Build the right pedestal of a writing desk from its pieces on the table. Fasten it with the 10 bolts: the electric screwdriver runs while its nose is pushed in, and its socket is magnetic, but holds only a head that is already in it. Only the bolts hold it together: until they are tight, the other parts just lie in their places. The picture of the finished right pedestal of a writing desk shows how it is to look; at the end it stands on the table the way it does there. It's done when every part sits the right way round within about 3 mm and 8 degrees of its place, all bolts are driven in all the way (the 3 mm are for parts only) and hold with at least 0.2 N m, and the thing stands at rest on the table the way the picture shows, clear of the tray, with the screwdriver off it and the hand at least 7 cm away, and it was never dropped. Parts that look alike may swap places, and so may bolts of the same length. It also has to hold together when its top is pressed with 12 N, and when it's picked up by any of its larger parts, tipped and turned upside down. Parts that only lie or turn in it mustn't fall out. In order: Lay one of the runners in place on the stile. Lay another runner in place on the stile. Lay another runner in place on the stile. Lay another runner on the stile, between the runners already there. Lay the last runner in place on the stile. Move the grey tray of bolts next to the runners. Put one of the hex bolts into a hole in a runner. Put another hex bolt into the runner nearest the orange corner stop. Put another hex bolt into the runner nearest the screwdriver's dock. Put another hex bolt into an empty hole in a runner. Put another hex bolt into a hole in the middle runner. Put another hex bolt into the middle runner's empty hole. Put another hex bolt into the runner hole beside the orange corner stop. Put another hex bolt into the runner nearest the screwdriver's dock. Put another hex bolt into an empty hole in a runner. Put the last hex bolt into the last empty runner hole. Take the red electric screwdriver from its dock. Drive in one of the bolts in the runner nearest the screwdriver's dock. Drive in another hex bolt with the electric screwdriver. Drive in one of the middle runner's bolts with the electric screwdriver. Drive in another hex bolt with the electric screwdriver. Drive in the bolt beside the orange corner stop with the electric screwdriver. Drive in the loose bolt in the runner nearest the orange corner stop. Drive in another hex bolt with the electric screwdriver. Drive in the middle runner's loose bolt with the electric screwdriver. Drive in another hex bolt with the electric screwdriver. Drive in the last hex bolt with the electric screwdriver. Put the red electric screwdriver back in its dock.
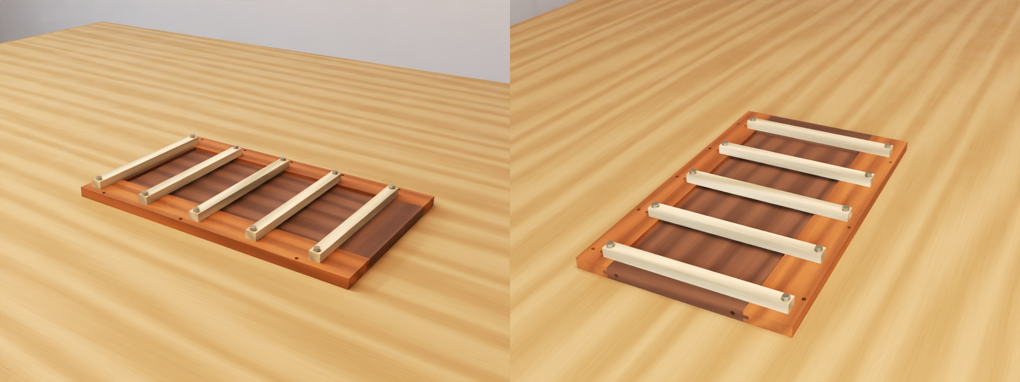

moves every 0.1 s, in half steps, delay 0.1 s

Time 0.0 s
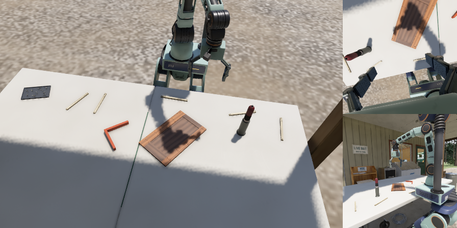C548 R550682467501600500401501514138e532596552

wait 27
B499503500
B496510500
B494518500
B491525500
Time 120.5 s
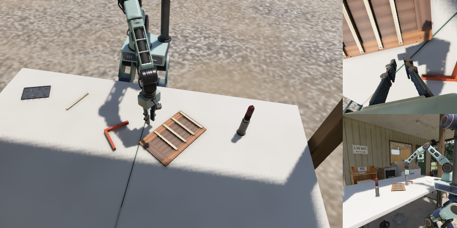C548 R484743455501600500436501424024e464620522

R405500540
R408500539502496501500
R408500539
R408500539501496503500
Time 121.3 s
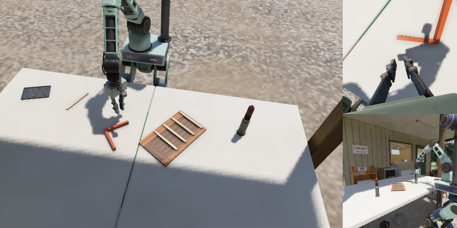C548 R443743472501600500440500420024e446612536

R408500539
R407502541502496501500
R409500542
R409500542499496502500
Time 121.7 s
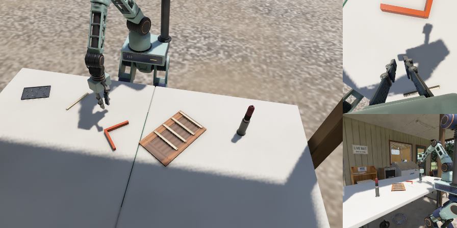C548 R423743481501600501442501419024e437611542

R404500542499496502500
R403500540
R406500537500498500500
R408500539500496500500
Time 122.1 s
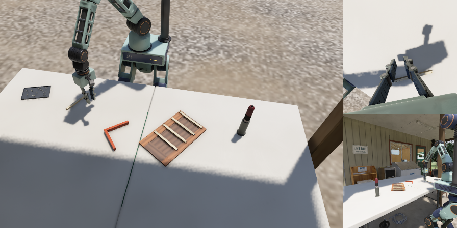C548 R403743489500600500444500417024e429611548

R413504537
R428512530502496501500
R446516522
R466516515
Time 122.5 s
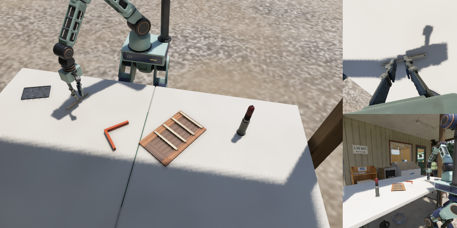C548 R385745497501600501446501416024e421614552

R486514508499500502500
R497512501
hold
hold
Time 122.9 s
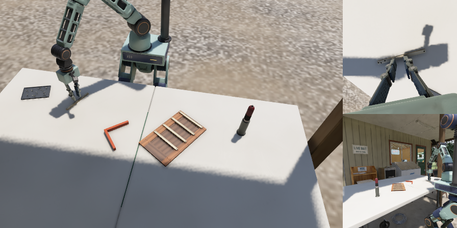C548 R382748498500600501447501415024e418616551

hold
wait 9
R499502502
R497506503
R495510502
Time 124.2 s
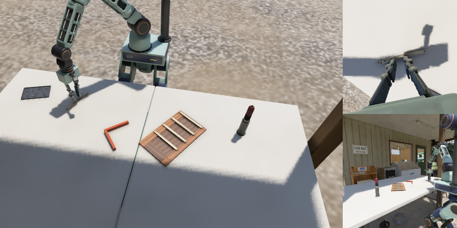C548 R382748498500600501446501416024e418616551

R493510502
R495510502
R497510501
R500510500
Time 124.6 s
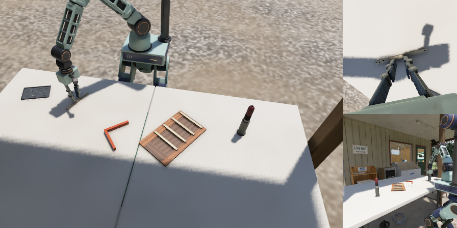C548 R381750499500600500446501416024e416618551

R500508500
hold
R497504503
R494504504
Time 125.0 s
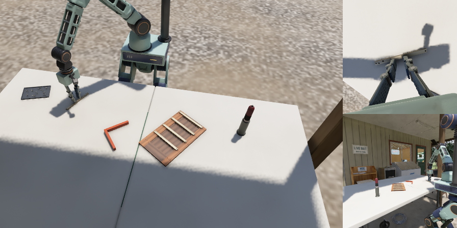C548 R381751498500600500446500416024e416618550

R491504507
R489504506
R492506505
R494506504
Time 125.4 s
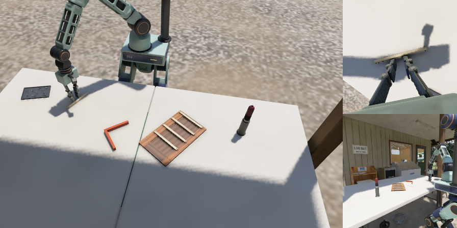C548 R379751500500600500446500416024e415618551

R497504503
R495502502
R492498503
R492498505
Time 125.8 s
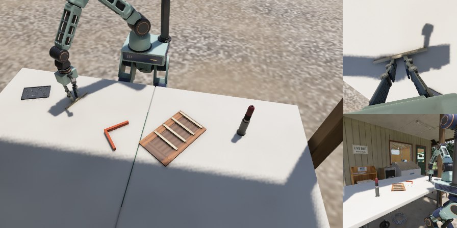C548 R378752500500600500446501416024e414619551

hold
hold
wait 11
R500498500
R500494500
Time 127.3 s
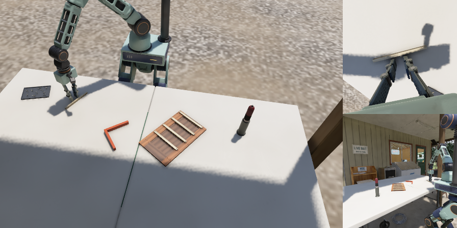C548 R377751501500600501446501416024e414619552

R503492499
R505490498
R508492495
R509496493
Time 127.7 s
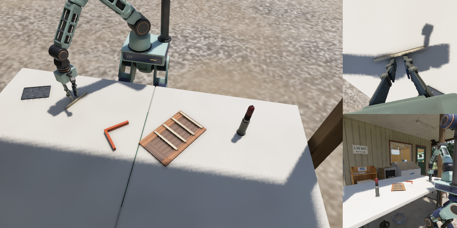C548 R378750501500600501446501416024e415618552

R508500495
R505504498
R503508499
R501508498
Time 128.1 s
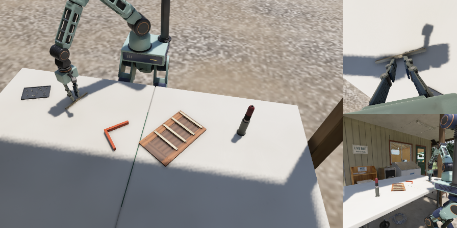C548 R379750500500600501446500416024e416618552

R500506500
R497504503
R492504505
R489504506
